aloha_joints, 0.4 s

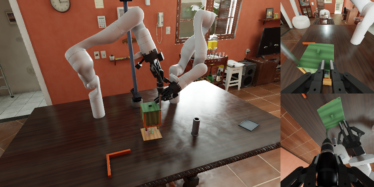R joints 1 57 -116 75 71 100 152, 453 30 396, 18 32 -93, -87 50 0, 36. L joints -19 29 -27 129 -74 50 149, 373 52 227, 0 -87 -49, -100 0 0, 12. Camera 1140 -254 665, -87 22 -43, 27 96 -5
[-0.324, 0.506, -0.465, 2.255, -1.296, 0.877, 2.602, 0.14, 0.011, 0.987, -2.022, 1.311, 1.242, 1.751, 2.656, 0.42]

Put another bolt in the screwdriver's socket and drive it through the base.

[-0.318, 0.510, -0.463, 2.256, -1.297, 0.864, 2.603, 0.14, -0.001, 1.001, -2.018, 1.341, 1.244, 1.733, 2.644, 0.00]
